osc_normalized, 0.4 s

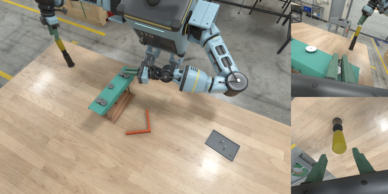R 395 -506 248, 21 -7 -98, 34 94 0, 58. L 419 -7 213, 25 -96 -15, -97 -26 3, 8. Base. Camera 904 370 901, -47 -27 -84, -46 89 -2

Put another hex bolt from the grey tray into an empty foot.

[0.000, 0.000, 0.000, 0.000, 0.000, 0.000, -0.05, 0.000, 0.000, -0.020, 0.000, 0.000, 0.000, 1.00, 0.000, 0.000, 0.000]
